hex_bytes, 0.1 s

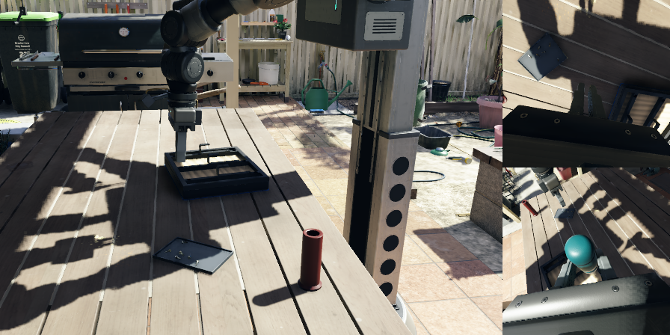R -215 245 1435, -7 64 -76, -100 0 10, 36. L -160 365 1078, -5 100 -3, -27 2 96, 9. Base. Camera 543, 1 34 94, 100 -2 0

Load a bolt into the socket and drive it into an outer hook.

8237F08298128047E0C257E57C58037F77F67DBE9C82E7FF766
